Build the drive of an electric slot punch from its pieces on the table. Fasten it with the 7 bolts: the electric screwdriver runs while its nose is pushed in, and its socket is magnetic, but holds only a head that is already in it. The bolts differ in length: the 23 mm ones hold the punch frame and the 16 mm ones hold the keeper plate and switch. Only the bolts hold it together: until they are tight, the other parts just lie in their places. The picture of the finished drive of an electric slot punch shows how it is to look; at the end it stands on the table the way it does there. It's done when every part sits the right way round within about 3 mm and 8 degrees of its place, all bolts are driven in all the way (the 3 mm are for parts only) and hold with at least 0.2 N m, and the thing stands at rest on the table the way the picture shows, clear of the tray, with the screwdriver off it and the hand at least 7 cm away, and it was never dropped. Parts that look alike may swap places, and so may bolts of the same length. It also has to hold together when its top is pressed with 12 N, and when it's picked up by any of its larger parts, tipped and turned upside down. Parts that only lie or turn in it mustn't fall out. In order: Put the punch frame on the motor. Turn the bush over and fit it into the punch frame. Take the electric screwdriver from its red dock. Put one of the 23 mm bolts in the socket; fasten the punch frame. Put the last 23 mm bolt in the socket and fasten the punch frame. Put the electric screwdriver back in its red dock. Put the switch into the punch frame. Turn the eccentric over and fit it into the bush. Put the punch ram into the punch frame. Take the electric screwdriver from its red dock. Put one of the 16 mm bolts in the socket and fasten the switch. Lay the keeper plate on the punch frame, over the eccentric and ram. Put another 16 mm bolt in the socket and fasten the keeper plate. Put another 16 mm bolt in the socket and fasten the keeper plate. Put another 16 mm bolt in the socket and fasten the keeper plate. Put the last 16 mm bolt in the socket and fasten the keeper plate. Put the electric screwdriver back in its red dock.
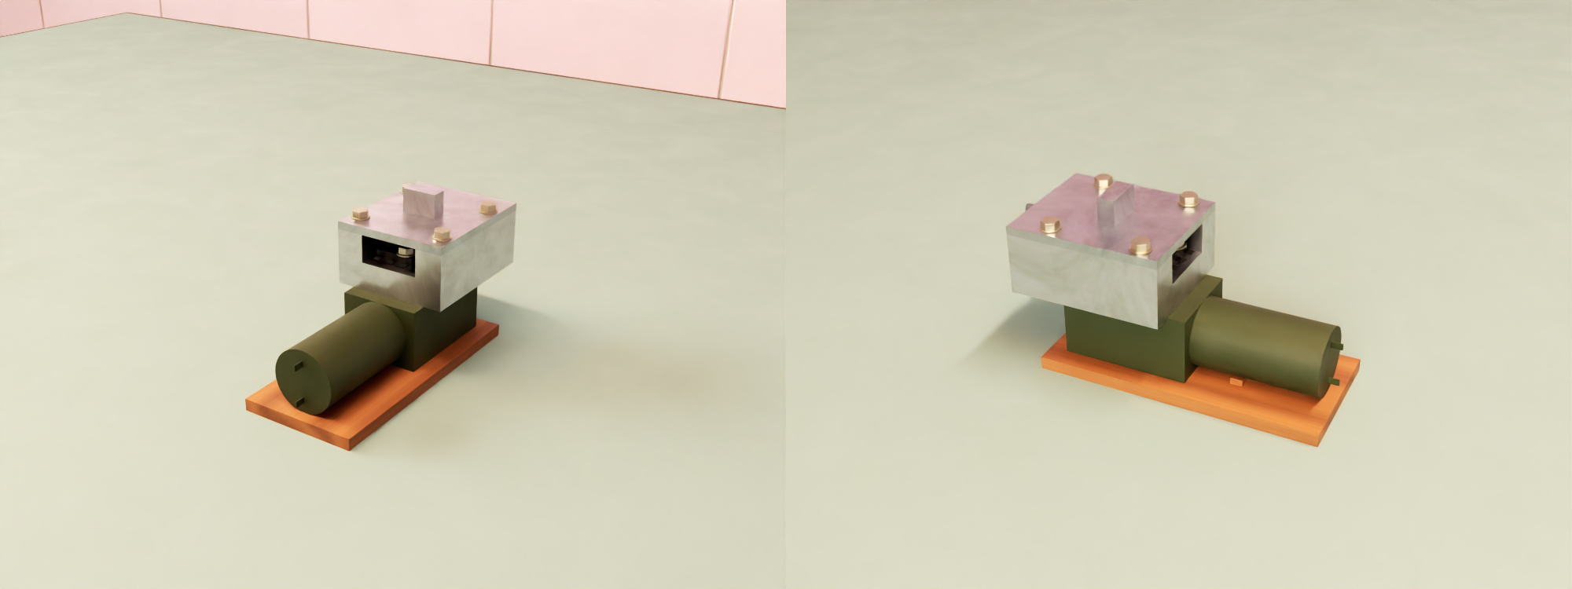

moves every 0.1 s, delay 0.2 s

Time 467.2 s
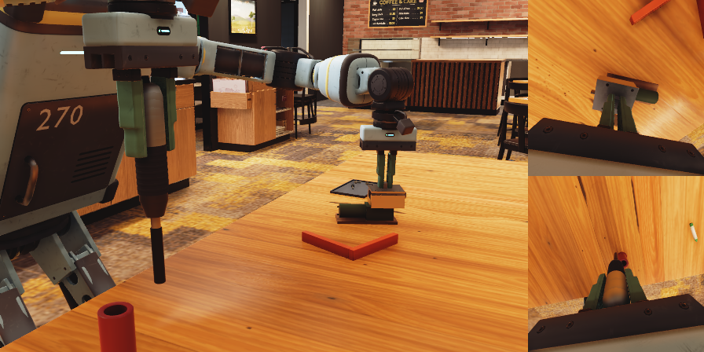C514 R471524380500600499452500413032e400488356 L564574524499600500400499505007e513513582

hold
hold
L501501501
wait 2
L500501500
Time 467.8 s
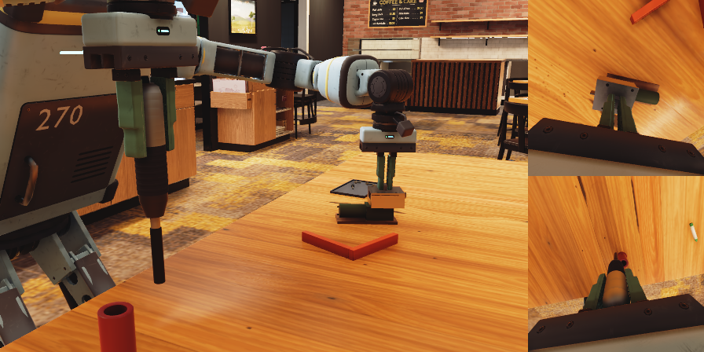C514 R471524380500600499452500413032e400488356 L564574524500600500400500505007e513513582

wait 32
L501502501
L502502501
L501503501
hold
L500501500
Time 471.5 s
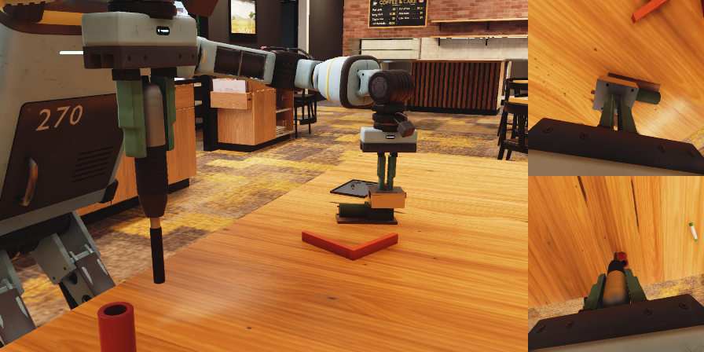C514 R471524380500600499452500413032e400488356 L565574525499600500400499505007e513513581

L499501500
L499501499
L498501498
L499501498
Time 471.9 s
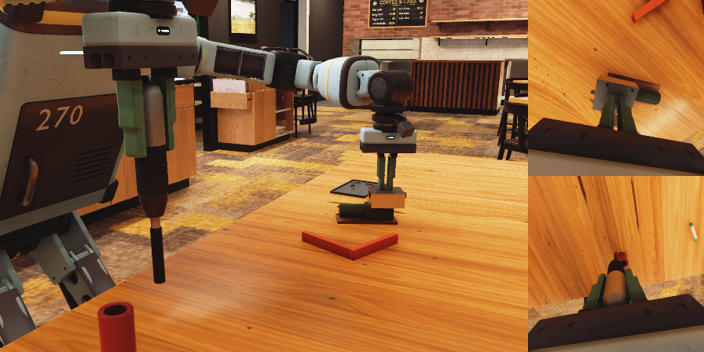C514 R471524380500600499452500413032e400488356 L565574525500600500400500505007e513513582

L499501498500501500500
L499500499
L499501499500500500500
hold
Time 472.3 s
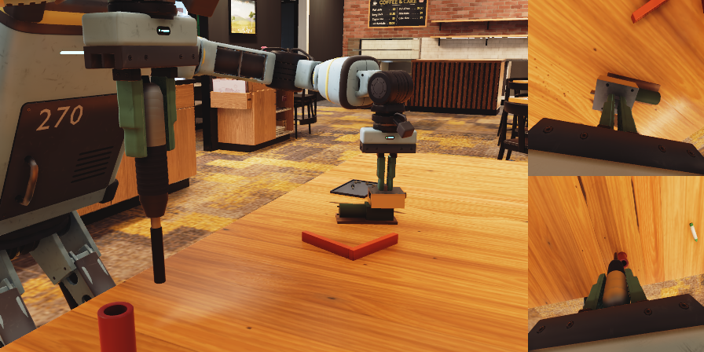C514 R471524380500600499452500413032e400488356 L564574525500600500400500505007e513513582

hold
hold
hold
hold
L499501500
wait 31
L500501499500500500514
L500501499500500500512
